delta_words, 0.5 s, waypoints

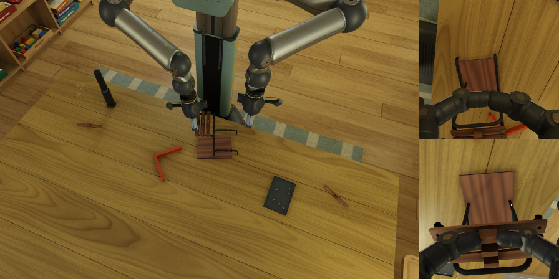R -47 957 685, 17 99 1, 1 -1 100, 13, tips 0 -17 129, 23 78 145, 0 14 129, -23 84 143. L 149 879 640, 0 100 0, -20 0 -98, 0, tips 0 7 128, 23 -81 144, 0 -4 130, -23 -80 144. Base. Camera 1143, 0 85 53, 100 0 0

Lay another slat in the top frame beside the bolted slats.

R right 0 open 2t500499500i500499500m500501500r500500499 L right 0t500499499i500500500m500504497r500499500 B500500500
